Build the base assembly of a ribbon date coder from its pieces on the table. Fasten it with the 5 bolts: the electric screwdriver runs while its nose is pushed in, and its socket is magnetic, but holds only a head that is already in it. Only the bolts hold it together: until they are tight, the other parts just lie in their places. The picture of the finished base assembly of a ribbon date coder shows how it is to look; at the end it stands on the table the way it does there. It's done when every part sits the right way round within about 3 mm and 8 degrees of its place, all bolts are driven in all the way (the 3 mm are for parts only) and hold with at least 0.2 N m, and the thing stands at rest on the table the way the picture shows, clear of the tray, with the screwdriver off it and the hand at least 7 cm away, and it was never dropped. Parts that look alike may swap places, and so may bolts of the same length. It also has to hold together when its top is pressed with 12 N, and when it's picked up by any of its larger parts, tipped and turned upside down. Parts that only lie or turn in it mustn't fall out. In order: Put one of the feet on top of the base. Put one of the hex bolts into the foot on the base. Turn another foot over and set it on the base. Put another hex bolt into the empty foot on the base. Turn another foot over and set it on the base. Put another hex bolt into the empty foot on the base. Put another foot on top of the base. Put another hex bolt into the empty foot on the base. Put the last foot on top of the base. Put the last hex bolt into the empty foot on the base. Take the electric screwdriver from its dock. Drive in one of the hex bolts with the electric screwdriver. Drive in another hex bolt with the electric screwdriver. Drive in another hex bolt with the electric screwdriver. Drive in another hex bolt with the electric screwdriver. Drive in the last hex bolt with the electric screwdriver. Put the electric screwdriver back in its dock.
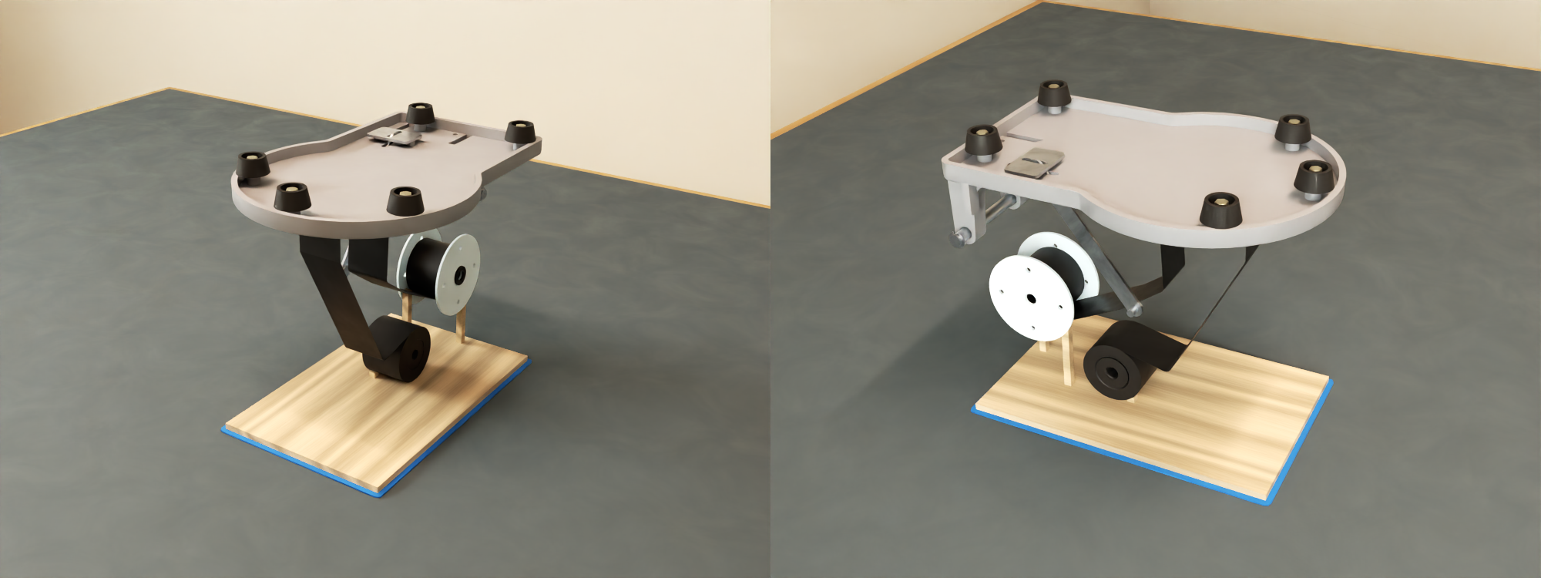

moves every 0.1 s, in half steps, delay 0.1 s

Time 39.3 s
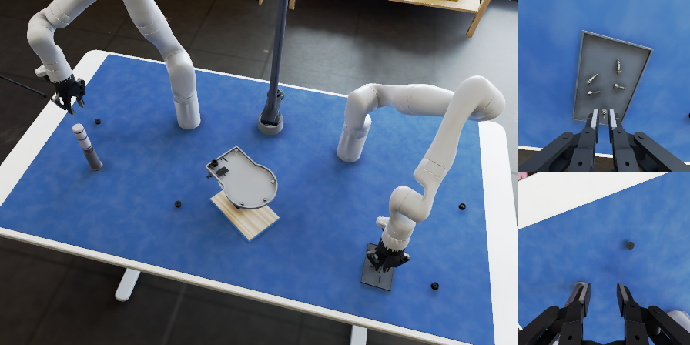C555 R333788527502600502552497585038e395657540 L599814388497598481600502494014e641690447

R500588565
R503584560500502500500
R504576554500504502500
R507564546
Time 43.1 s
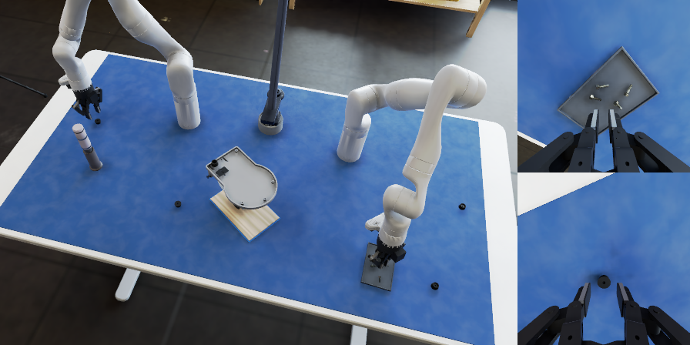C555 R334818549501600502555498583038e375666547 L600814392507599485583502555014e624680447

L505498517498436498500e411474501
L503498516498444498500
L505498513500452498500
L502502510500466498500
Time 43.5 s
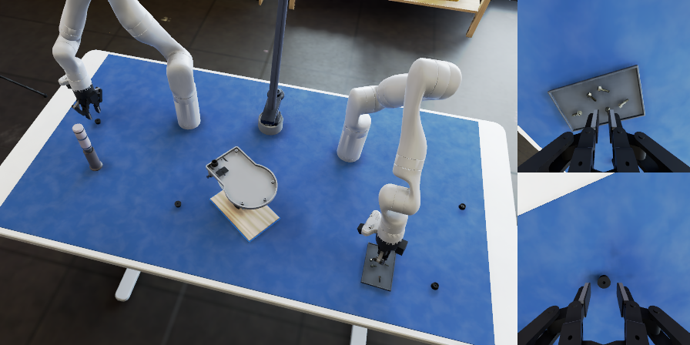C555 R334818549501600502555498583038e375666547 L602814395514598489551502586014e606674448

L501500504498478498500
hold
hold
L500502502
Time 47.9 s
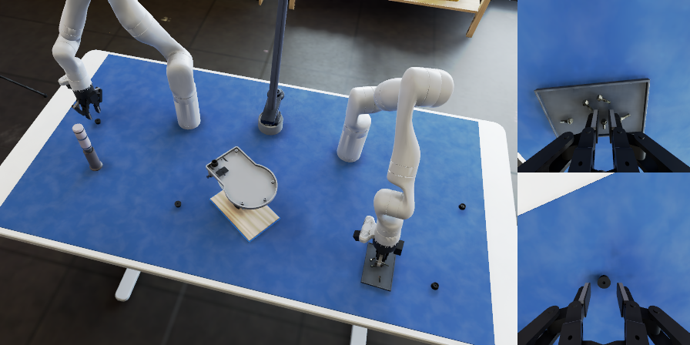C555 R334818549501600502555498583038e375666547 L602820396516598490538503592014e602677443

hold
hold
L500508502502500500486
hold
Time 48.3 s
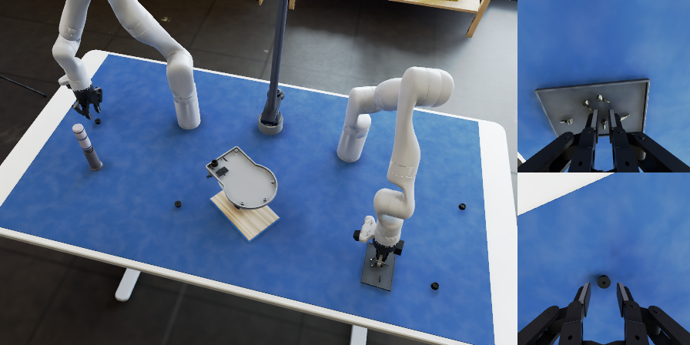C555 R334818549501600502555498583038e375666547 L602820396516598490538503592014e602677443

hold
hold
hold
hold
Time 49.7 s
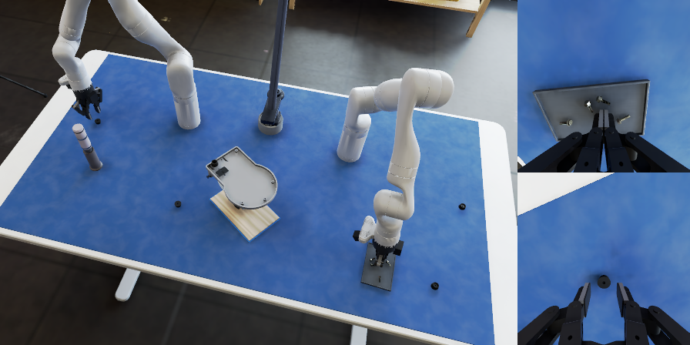C555 R334818549501600502555498583038e375666547 L601821396516598491538503592000e602677443

L502504500500500498508
L502504500500500500500
hold
hold
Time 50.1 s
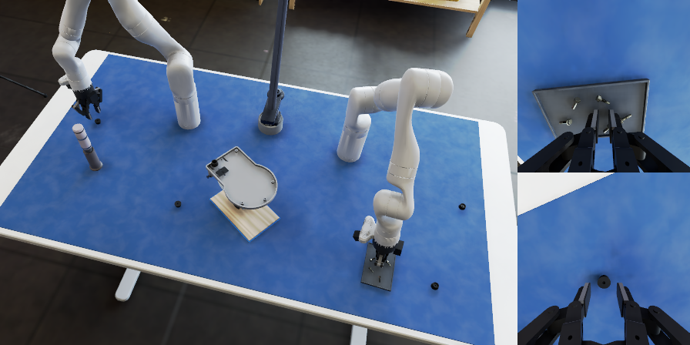C555 R334818549501600502555498583038e375666547 L602821396517598491538502592014e601677443

hold
L500504500
L500498500
L500492500
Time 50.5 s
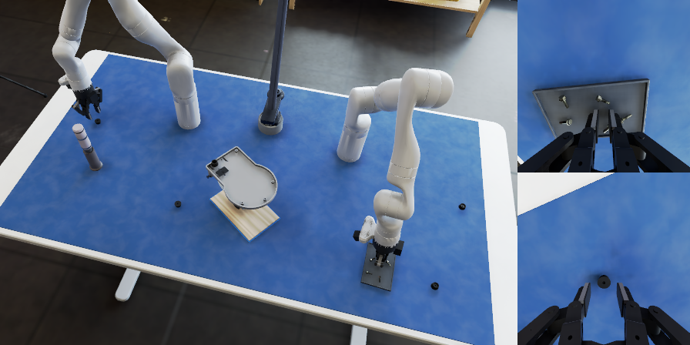C555 R334818549501600502555498583038e375666547 L602821396517598491538502592014e601677443

L500480500500498500500
L502472498500492500500
L502472498498482502500
L502478500499470504500
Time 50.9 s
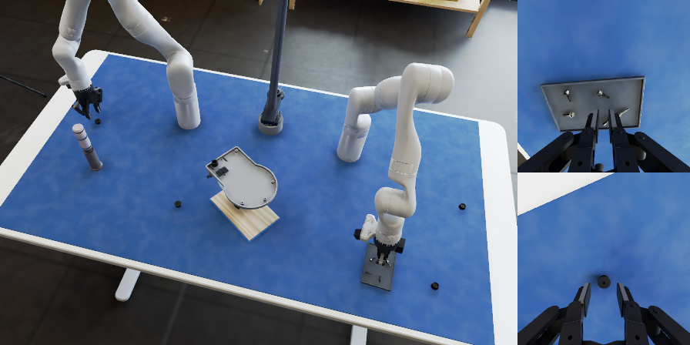C555 R334818549501600502555498583038e375666547 L602816396517598491534503594014e602676445

L504486501499456504500
L504492501499446504500
L503498504501438506500
L504500499499436506500
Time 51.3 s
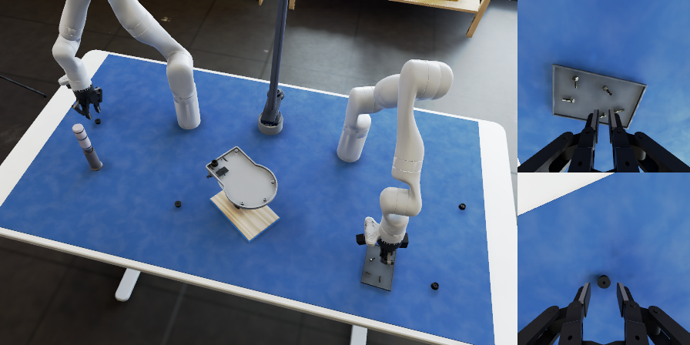C555 R334818549501600502555498583038e375666547 L603814396515599497494504600014e600674446

L506502501501436504500
L506502501501436504500
L504500501501434504500
L507500503502434502500
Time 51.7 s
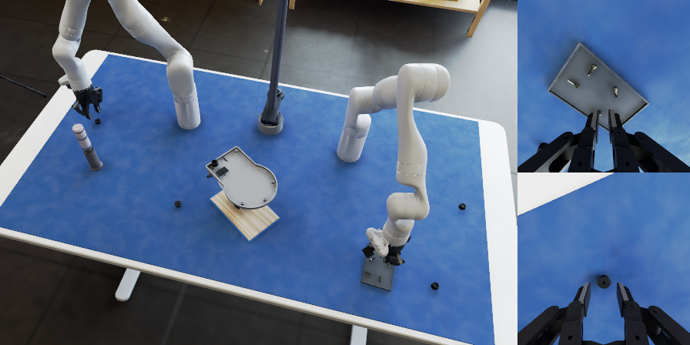C555 R334818549501600502555498583038e375666547 L605814396512599503454503588014e599675445

L504500499504436501500
L506500501504436501500e479508488
L505502503504436499500
L504500501504436497500
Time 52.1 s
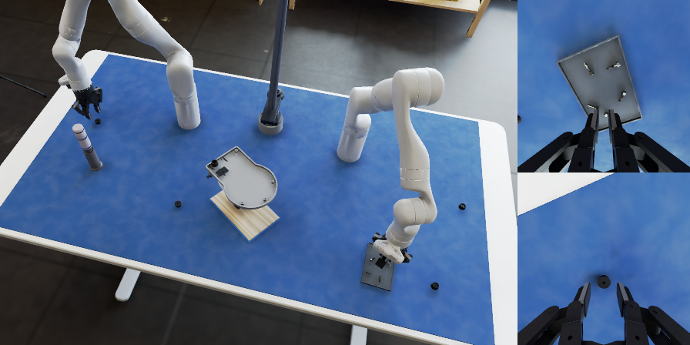C555 R334818549501600502555498583038e375666547 L607814396508599511414501551014e595677442

L504500501504436497500
L506500501504438499500
L504502501506444499500
L502502502506454497500
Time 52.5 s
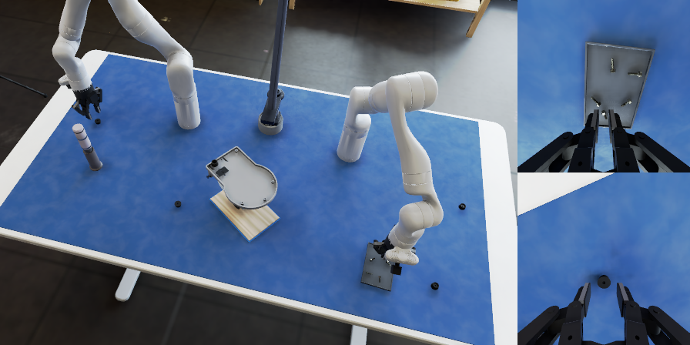C555 R334818549501600502555498583038e375666547 L609814397503599516401501513014e592679441

L500502500504468497500
L502500500502482498500
L502502500502492500500
hold
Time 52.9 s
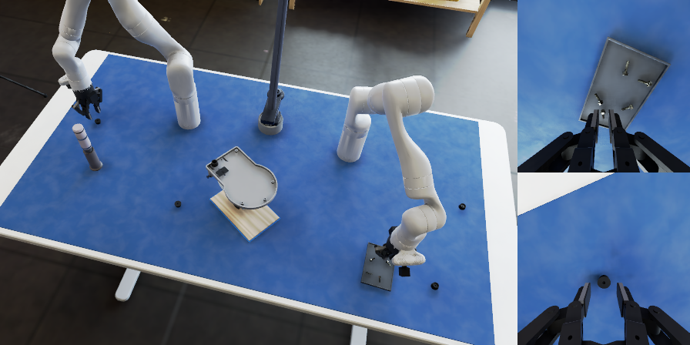C555 R334818549501600502555498583038e375666547 L609814397501598519400503492014e591681439

L500500502500500500500
hold
hold
hold
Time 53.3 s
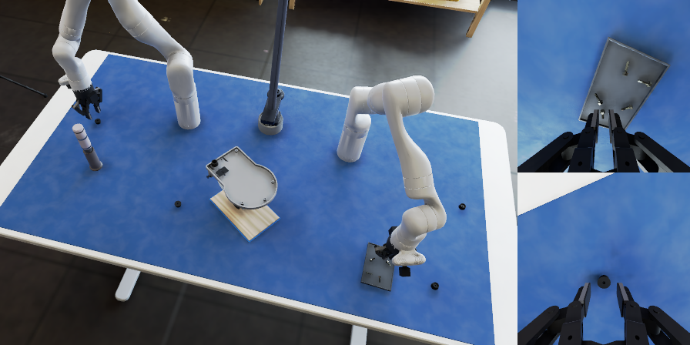C555 R334818549501600502555498583038e375666547 L609814397501598519400502491014e591681439

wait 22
L500504502
L499506504
L500512510
L500516512
L502520512
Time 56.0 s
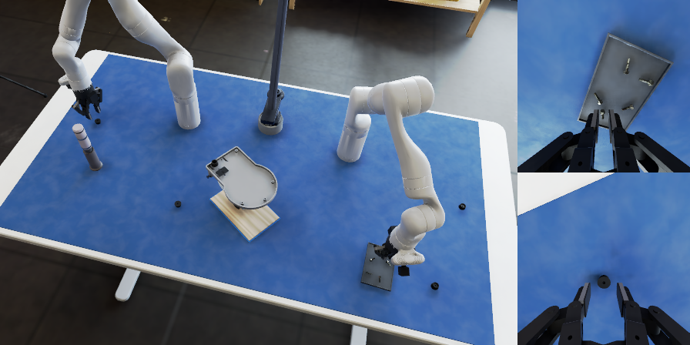C555 R334818549501600502555498583038e375666547 L609816399501598519400502491014e591681438

L500520508
L501516504
L498510502
L500504500
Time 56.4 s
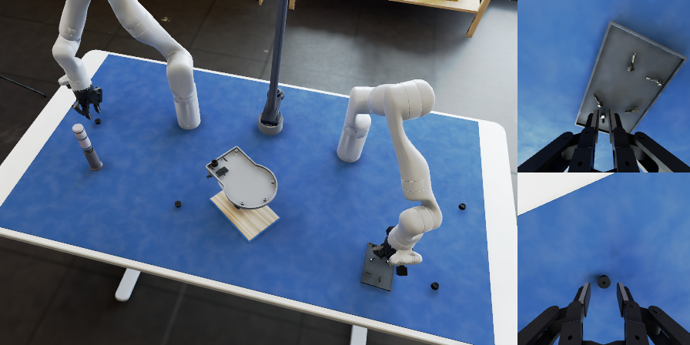C555 R334818549501600502555498583038e375666547 L609820400501598519400502491014e591682437

L500504500
hold
hold
L500500498500500500486
hold
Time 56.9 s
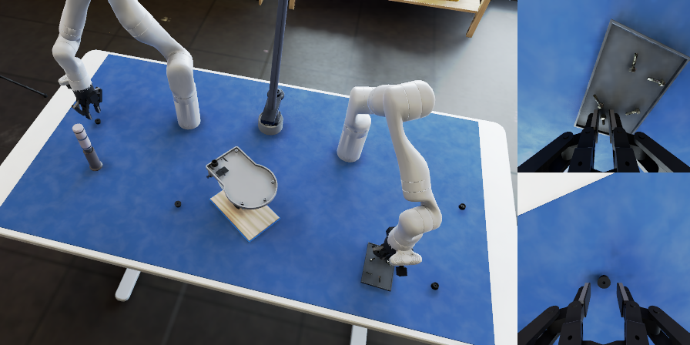C555 R334818549501600502555498583038e375666547 L609820400501598519400502491014e591682437

L500500500
hold
hold
hold
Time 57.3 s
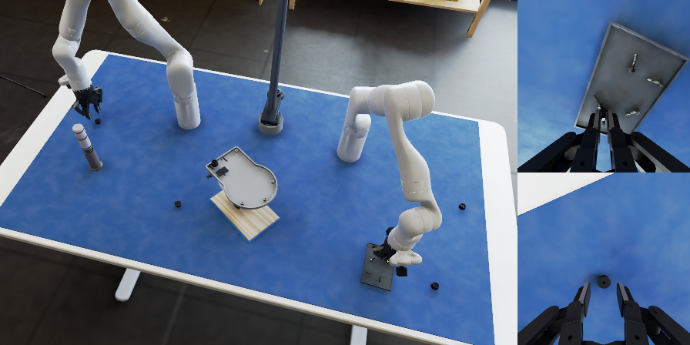C555 R334818549501600502555498583038e375666547 L609820400501598519400502491008e591683437

hold
L500496502
L501494506
L504496511
L505500515
L504504511
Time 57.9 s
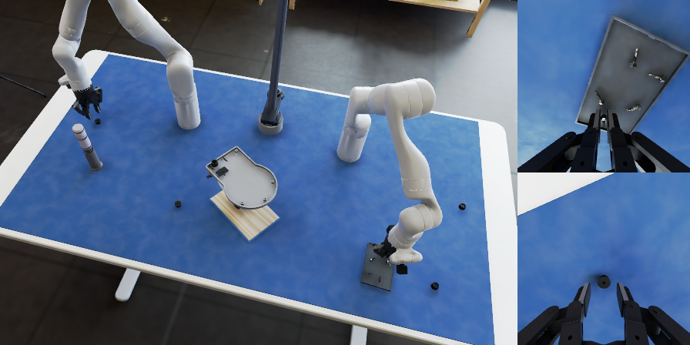C555 R334818549501600502555498583038e375666547 L610820402501598519400503491008e591682438

L501504506500500500515
L500504502500500500506
hold
hold
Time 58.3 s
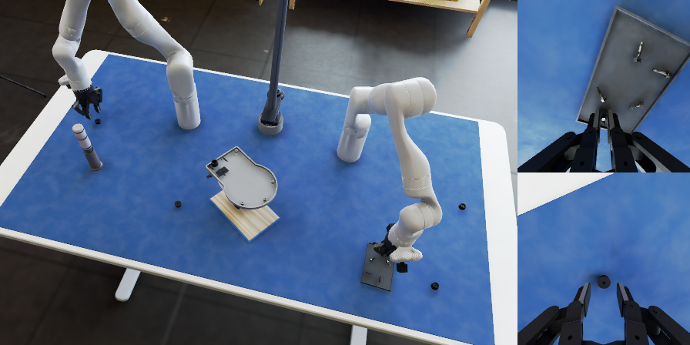C555 R334818549501600502555498583038e375666547 L610820403501598519400502491015e592681438

hold
L500496500
L500494500
L499490496
L501488494
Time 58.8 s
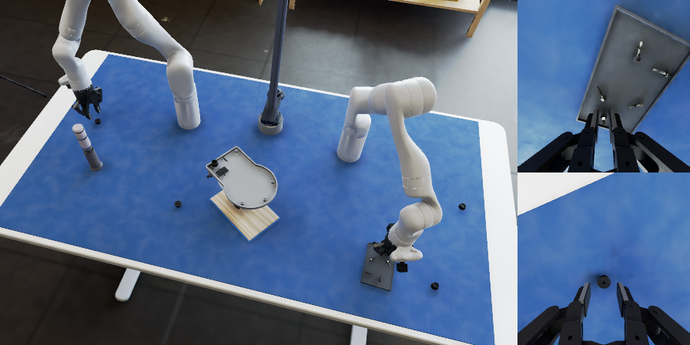C555 R334818549501600502555498583038e375666547 L610820403501598519400502491015e592681438

L500488490
L500492490
L500496492
L501498496
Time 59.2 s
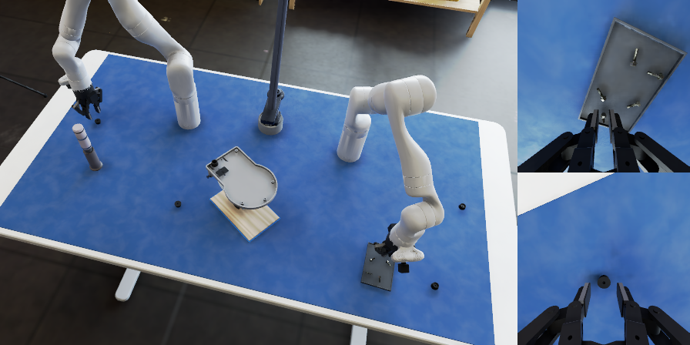C555 R334818549501600502555498583038e375666547 L610817401501598519400502491015e592681439

L502498498
hold
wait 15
L500502500
L498504500
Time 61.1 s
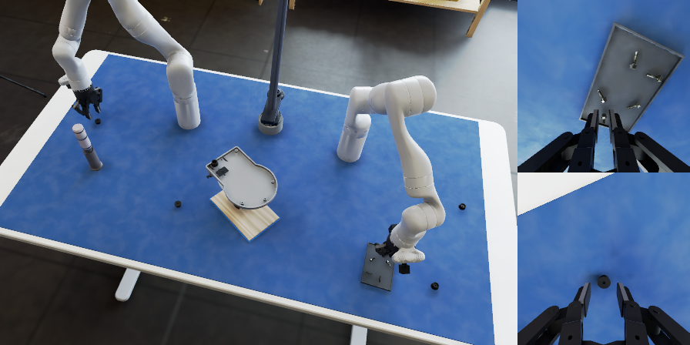C555 R334818549501600502555498583038e375666547 L610817401501598519400502491015e592681439

L498508502
L501510504500498500500
L501510504
L502510502
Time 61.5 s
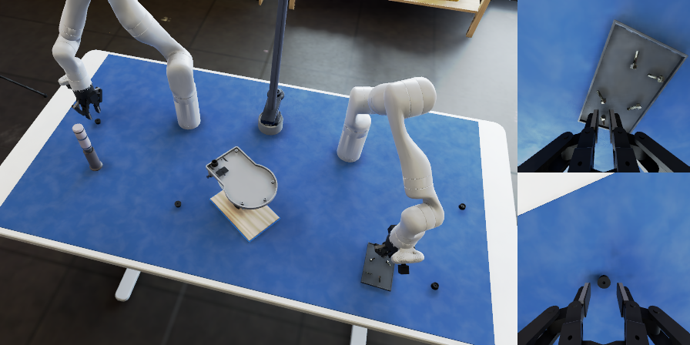C555 R334818549501600502555498583038e375666547 L610819401501598519400502491015e592681438

L500508500
L500506500
L500504500
L500504500
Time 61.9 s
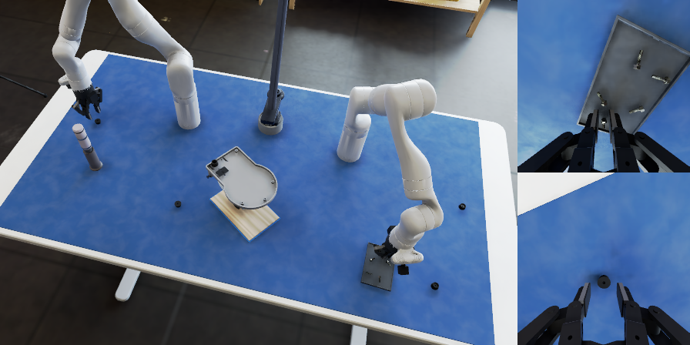C555 R334818549501600502555498583038e375666547 L610820401501598519401502490015e592682437

hold
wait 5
L500502500500500500493
L500502500500500500493
L500502500500500500493
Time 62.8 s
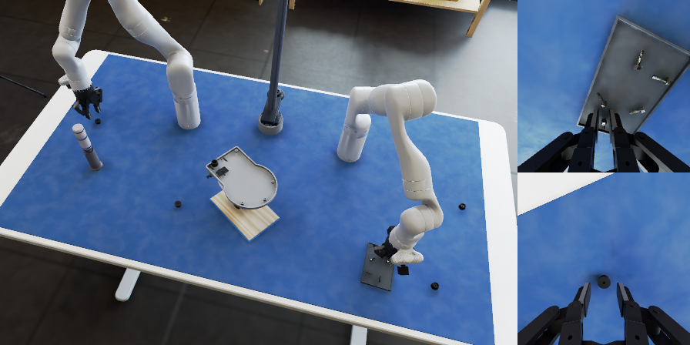C555 R334818549501600502555498583038e375666547 L610821401500598519400502490013e592682437

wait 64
L500500500
L500494500
L498484502500502502500
L494464509501508504500
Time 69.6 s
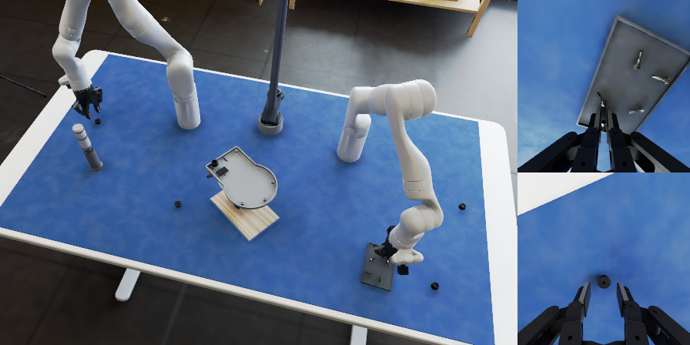C555 R334818549501600502555498583038e375666547 L610820401500598519400502490007e592682437

L487448519504514509500
L474436533505522517500
L464430548504530522500
L452428556503536528500
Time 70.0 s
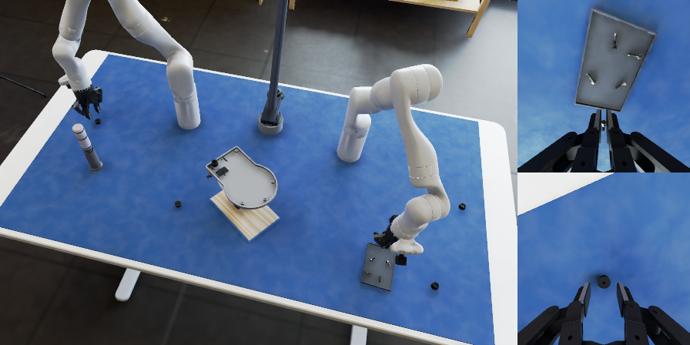C555 R334818549501600502555498583038e375666547 L606809406494598521400493503007e595676444

L448430561504540530500
L445430563504542532500
L438432561502540534500
L436436561500538535500
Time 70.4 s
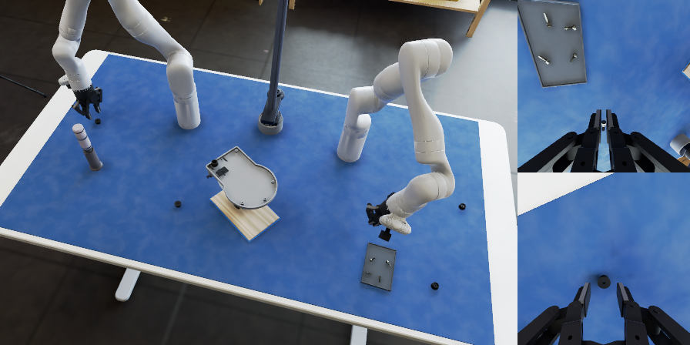C555 R334818549501600502555498583038e375666547 L595794419481595526409473532007e600667457

L430438560497538535500
L426442559495538538500
L423448557495538538500
L416452553495536538500
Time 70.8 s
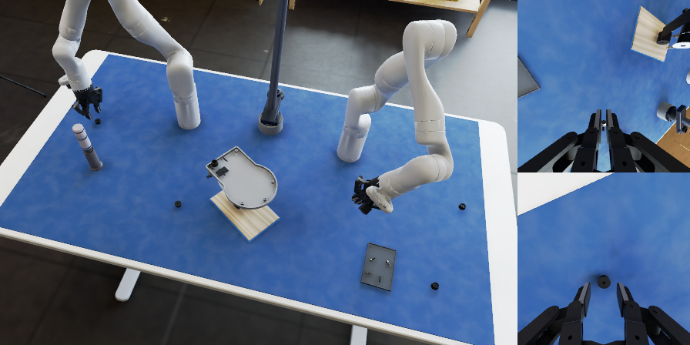C555 R334818549501600502555498583038e375666547 L580781431466589531431454556007e603661468

L411454547491536538500
L409458546489534539500
L406460542489532539500
L401464537487532539500
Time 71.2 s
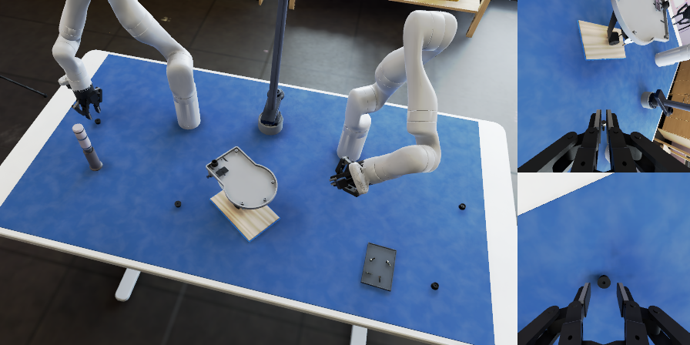C555 R334818549501600502555498583038e375666547 L561772441452580535463445575007e604659474

L398470532485530541500
L397476526484528542500
L396482522484526542500
L393484516482526542500
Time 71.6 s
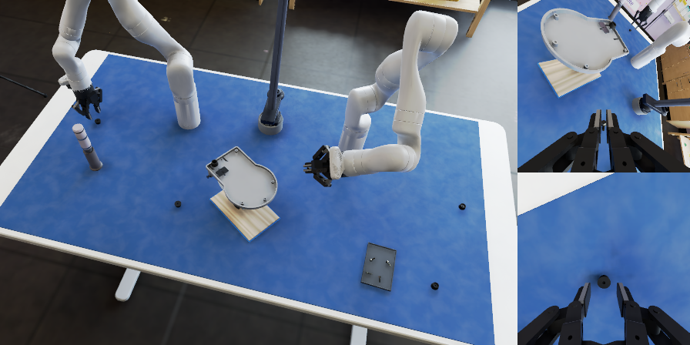C555 R334818549501600502555498583038e375666547 L539766447439569539497449586007e605659473

L392488510480524543500
L391490506478522543500e499532439
L391492504478518543500
L389494497478516543500
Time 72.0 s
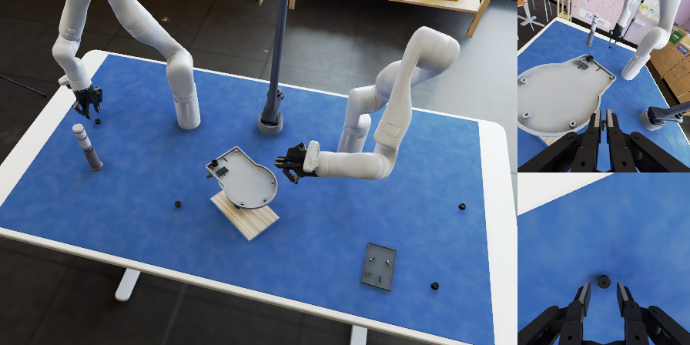C555 R334818549501600502555498583038e375666547 L513763449426553542529469591007e605667458

L394496490477516541500
L406498485479512539500
L422500484482508532500
L444502486486504523500
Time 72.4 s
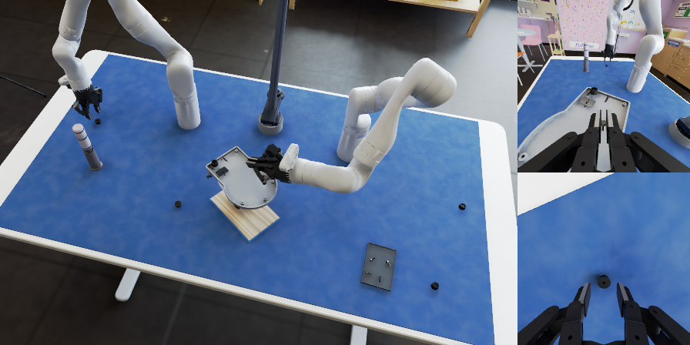C555 R334818549501600502555498583038e375666547 L493762447419539543544493590007e603679442

L466500490490502514500
L482502493497500507500
hold
hold
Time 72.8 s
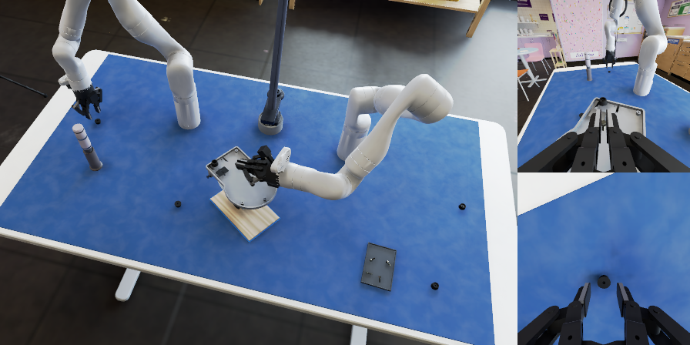C555 R334818549501600502555498583038e375666547 L489762446417535543546499589007e602682438

hold
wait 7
L496500501
L489500506
L478502512
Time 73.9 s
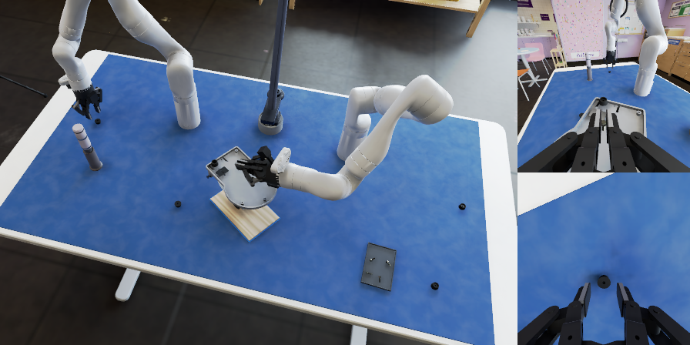C555 R334818549501600502555498583038e375666547 L488763446417535543545499589007e602683438

L463502521
L450504526
L441504534
L441508534
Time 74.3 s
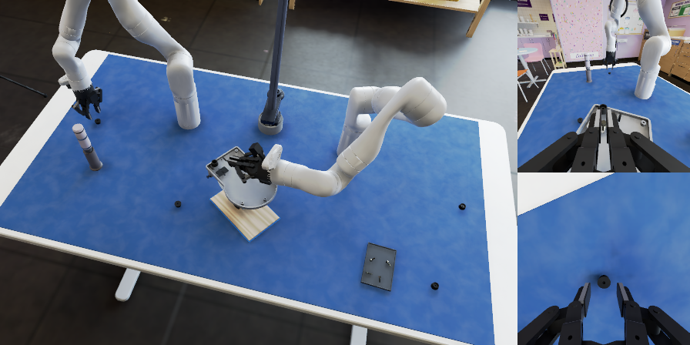C555 R334818549501600502555498583038e375666547 L481763450417535543545499589007e598683436

L449510530
L461514520
L476516513
L487516507
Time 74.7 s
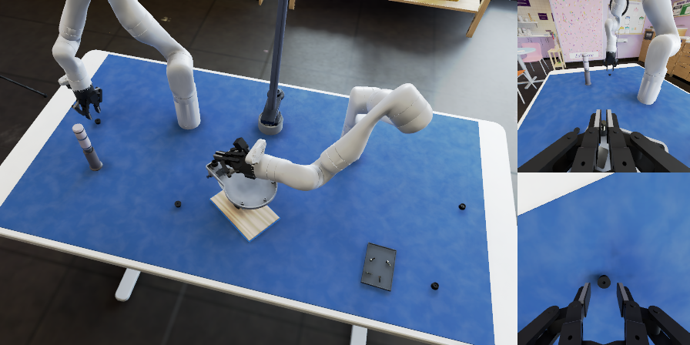C555 R334818549501600502555498583038e375666547 L469766456417535543546499589007e590687432

L496514501
L500508500
L502506500
L500506500
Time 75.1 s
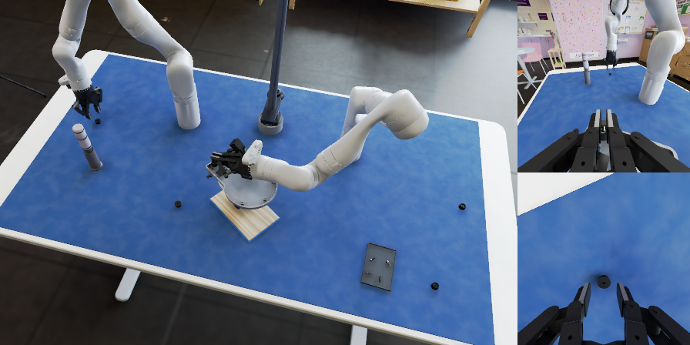C555 R334818549501600502555498583038e375666547 L468768457417535543545499589007e589689431

L500506500
L500506500
hold
hold
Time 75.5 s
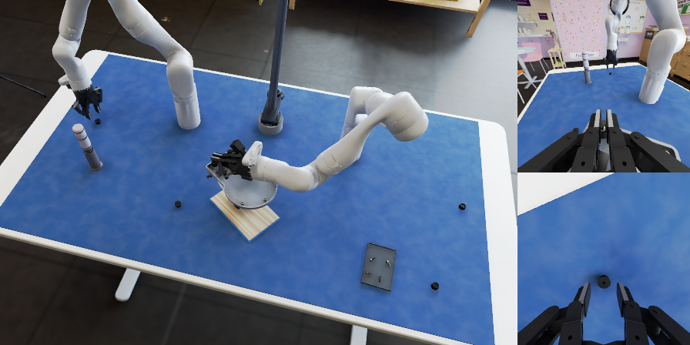C555 R334818549501600502555498583038e375666547 L468769457417535543545499589007e589690430

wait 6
L500502500
L500504500
L502506500
L502506500
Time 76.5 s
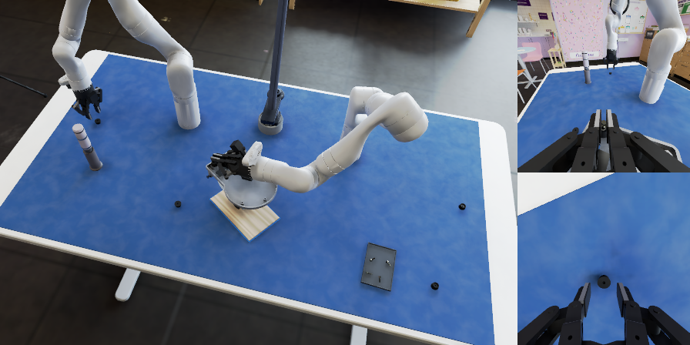C555 R334818549501600502555498583038e375666547 L468770457417535543545499589007e589690430

L504506499
L504504499e496498501
L502504500
L500502502
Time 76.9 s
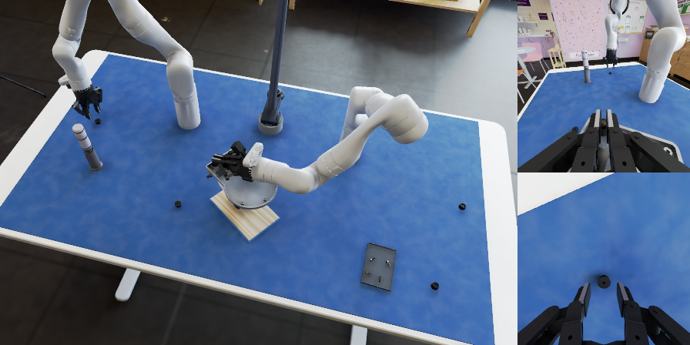C555 R334818549501600502555498583038e375666547 L469771457417535543545499589007e589691429

L499502504
L496502503
L494500501
L496500499
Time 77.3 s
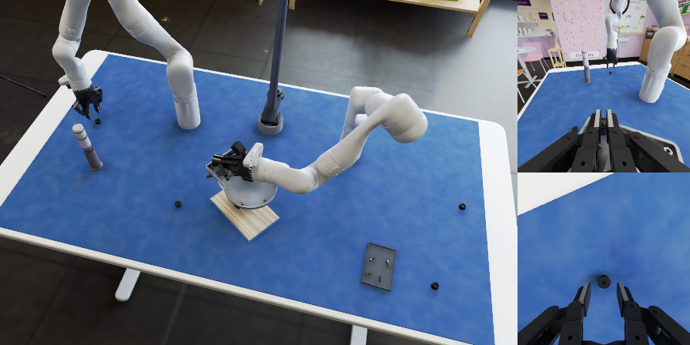C555 R334818549501600502555498583038e375666547 L469771457417535542545499589007e589691430

L500500498
L501500496
L504500497
hold
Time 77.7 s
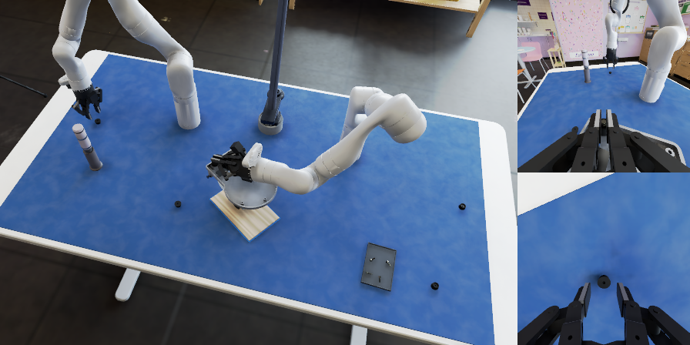C555 R334818549501600502555498583038e375666547 L468771457417535543545499589007e588691429

L502500500
L500500502
hold
hold
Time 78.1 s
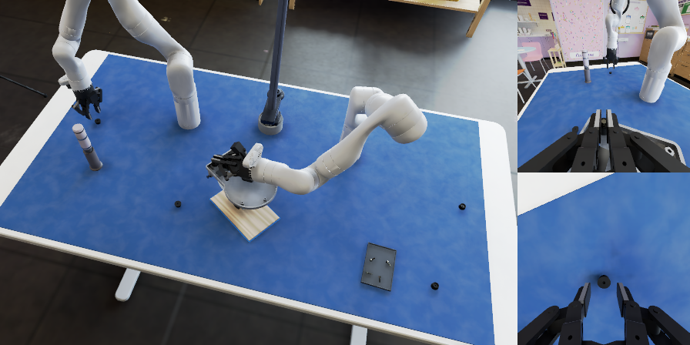C555 R334818549501600502555498583038e375666547 L469771456417535543545499589007e589691429

hold
hold
hold
hold
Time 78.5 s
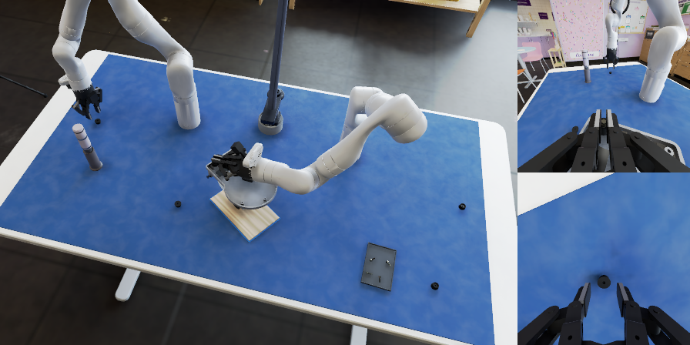C555 R334818549501600502555498583038e375666547 L469771457417535543545499589007e589691429

hold
hold
hold
hold
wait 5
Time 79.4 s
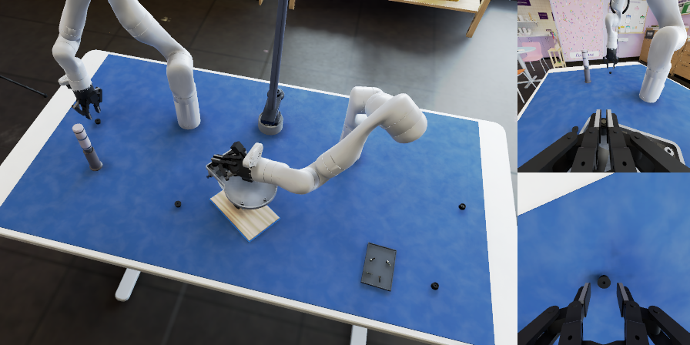C555 R334818549501600502555498583038e375666547 L469771457417535543545499589007e589691430

hold
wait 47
R502506498
R504512497
R507522497
